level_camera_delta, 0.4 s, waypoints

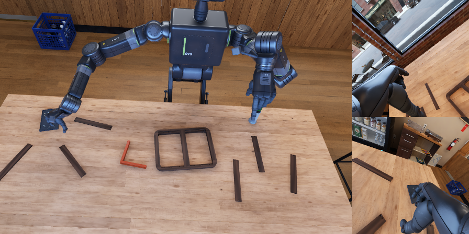R -543 1043 701, -8 98 -19, -92 0 40, 40, tips 16 6 122, 16 78 111, 6 44 75, -10 40 66, -21 39 60. L 307 655 565, 0 100 0, 2 0 100, 72, tips 15 12 123, 15 -106 124, 6 -43 75, -10 -40 66, -21 -39 60. Base. Camera 1881, 4 79 61, 100 -6 0

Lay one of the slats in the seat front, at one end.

R500500500500500500485t500513490i501490495m500500498r500501499l500500499 L500500500500500500499t500500500i500500500m500500500r500500501l500500500
